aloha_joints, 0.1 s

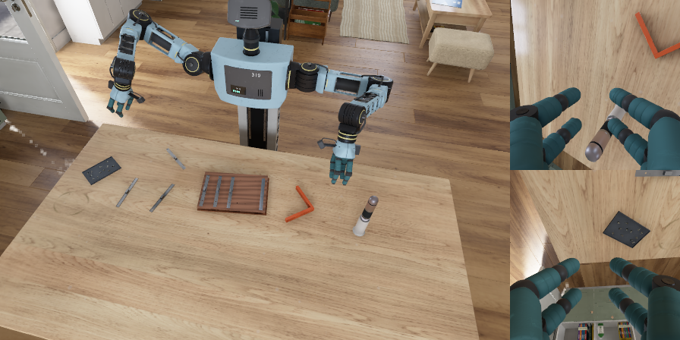R joints 26 119 -17 123 97 -96 25, 327 -483 305, -2 -41 -91, 100 -8 1, 30, tips 19 -23 131, 19 23 131, -19 23 131, -19 -23 131. L joints 92 89 -75 115 85 -81 34, 479 403 286, 46 0 -89, -88 -14 -46, 28, tips 19 22 131, 19 -22 131, -19 -22 131, -19 22 131. Torso joints 659. Base. Camera 1214 284 1166, -62 -15 -77, -22 97 -1
[1.608, 1.553, -1.303, 2.005, 1.484, -1.411, 0.596, 0.25, 0.019, 0.022, 0.131, 0.019, -0.022, 0.131, -0.019, -0.022, 0.131, -0.019, 0.022, 0.131, 0.459, 2.082, -0.288, 2.141, 1.689, -1.672, 0.435, 0.27, 0.019, -0.023, 0.131, 0.019, 0.023, 0.131, -0.019, 0.023, 0.131, -0.019, -0.023, 0.131, 0.659, 0.000, 0.000, 0.000]

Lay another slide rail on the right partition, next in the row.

[1.608, 1.553, -1.303, 2.006, 1.482, -1.411, 0.597, 0.26, 0.019, 0.022, 0.131, 0.019, -0.023, 0.131, -0.019, -0.022, 0.131, -0.019, 0.022, 0.132, 0.609, 2.155, -0.572, 2.286, 1.633, -1.537, 0.465, 0.26, 0.019, -0.023, 0.131, 0.019, 0.023, 0.131, -0.019, 0.023, 0.131, -0.019, -0.023, 0.131, 0.659, 0.000, 0.000, 0.000]
